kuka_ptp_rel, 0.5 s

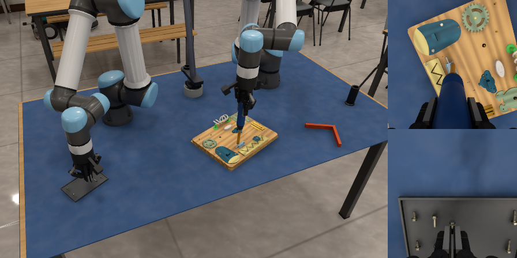R joints -43 8 132 138 94 110, 436 -611 43, -6 -3 -100, 45 -89 0, 2. L joints 32 15 93 108 90 119, 483 0 214, 0 0 -100, -100 4 0, 32. Camera 1337 -579 925, -71 31 -63, 40 92 1

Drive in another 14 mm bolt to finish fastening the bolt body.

R: PTP_REL {A1 -2.33, A2 -7.60, A3 1.97, A4 -11.98, A5 -12.22, A6 -14.11}
R: GRIP(0.1)
L: PTP_REL {A1 2.72, A2 -0.72, A3 -7.18, A4 -7.75, A5 0.03, A6 -12.80}
L: GRIP(0.0)
